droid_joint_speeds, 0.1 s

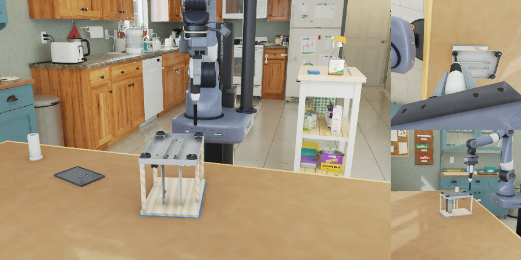R joints -12 12 93 0 76 -107, 415 77 333, 0 -1 -100, 87 49 -1, 35. Torso joints 512. Base. Camera 1422 395 484, -92 -29 -28, -30 95 0

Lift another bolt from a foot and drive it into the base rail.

[0.16, 0.08, -0.06, 0.01, -0.01, 1.03, 0.99, 0.000, 0.000, 0.000, 0.00]
